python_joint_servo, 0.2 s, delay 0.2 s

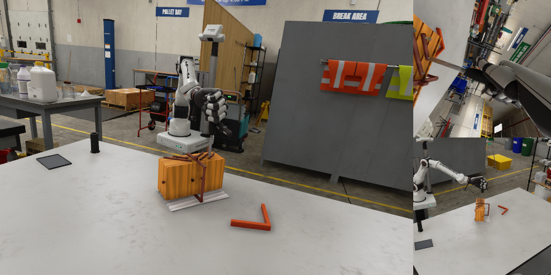R joints -44 24 86 -51 -21 -18, 658 616 310, 90 35 -27, -34 94 9, 0, tips 92 136 113, 31 50 89, 8 54 79, -17 57 81, -41 61 67. Torso joints 356. Base. Camera 1332 1050 503, -81 -51 -30, -56 82 10
arm.servo_j([-0.761, 0.415, 1.500, -0.896, -0.367, -0.316])
arm.gripper.move(0.000)
arm.move_thumb(0.092, 0.136, 0.113)
arm.move_index(0.031, 0.050, 0.089)
arm.move_middle(0.008, 0.054, 0.079)
arm.move_ring(-0.017, 0.057, 0.081)
arm.move_little(-0.041, 0.061, 0.067)
torso.move(0.356)
base.move(0.000, 0.000, 0.000)

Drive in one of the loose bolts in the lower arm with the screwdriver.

arm.servo_j([-0.757, 0.421, 1.487, -0.938, -0.362, -0.268])
arm.move_thumb(0.092, 0.136, 0.114)
arm.move_index(0.032, 0.051, 0.087)
arm.move_middle(0.008, 0.056, 0.078)
arm.move_ring(-0.017, 0.059, 0.079)
arm.move_little(-0.041, 0.061, 0.068)
